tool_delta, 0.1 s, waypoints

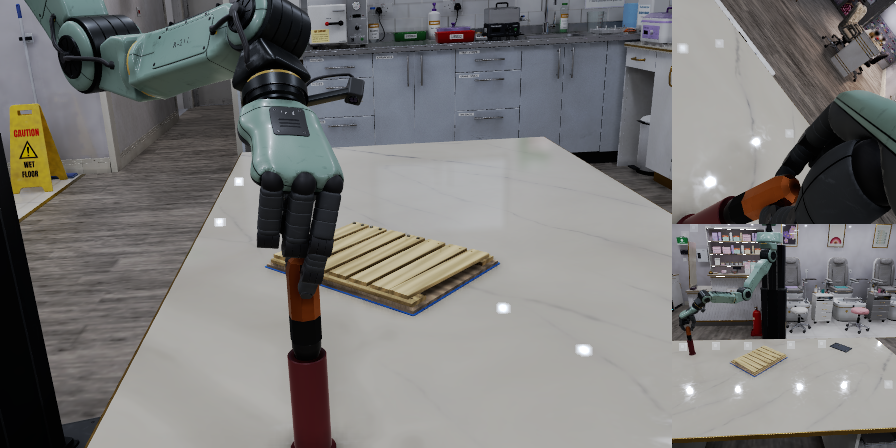R -46 245 592, -12 99 -11, 29 -7 -95, 11, tips 20 35 148, 21 78 150, 9 54 76, -13 51 68. Base. Camera 445, -2 32 95, 100 5 0

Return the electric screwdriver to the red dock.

R500500499501499501489t501512497i502487497m500500500r500500501 B500500500
